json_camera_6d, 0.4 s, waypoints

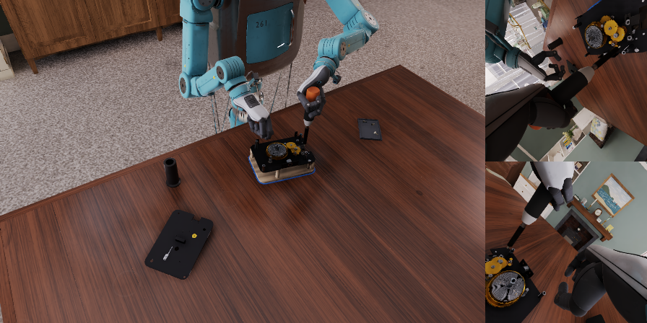R 57 -71 1146, 14 83 55, 53 40 -74, 6, tips 17 32 107, 18 62 108, 6 44 74. L 213 -132 1061, 22 86 -46, 96 -28 -5, 0, tips 36 -65 102, 19 -34 74, 5 -34 72. Base. Camera 1698, 0 -70 -72
{"right": {"position": [0.057, -0.071, 1.146], "rotation": [0.837, -0.390, 0.384, 0.531, 0.405, -0.745], "gripper": 0.006, "thumb": [0.017, 0.032, 0.107], "index": [0.018, 0.062, 0.108], "middle": [0.006, 0.044, 0.074]}, "left": {"position": [0.213, -0.132, 1.061], "rotation": [0.168, 0.434, 0.885, 0.960, -0.275, -0.047], "gripper": 0.000, "thumb": [0.036, -0.065, 0.102], "index": [0.019, -0.034, 0.074], "middle": [0.005, -0.034, 0.072]}, "base": [0.000, 0.000, 0.000]}

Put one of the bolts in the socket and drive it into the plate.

{"right": {"position": [0.057, -0.071, 1.146], "rotation": [0.837, -0.388, 0.387, 0.532, 0.408, -0.742], "gripper": 0.006, "thumb": [0.017, 0.032, 0.107], "index": [0.019, 0.061, 0.108], "middle": [0.006, 0.044, 0.074]}, "left": {"position": [0.213, -0.119, 1.076], "rotation": [0.162, 0.425, 0.891, 0.960, -0.278, -0.042], "gripper": 0.000, "thumb": [0.033, -0.076, 0.094], "index": [0.021, -0.045, 0.053], "middle": [0.006, -0.042, 0.051]}, "base": [0.000, 0.000, 0.000]}
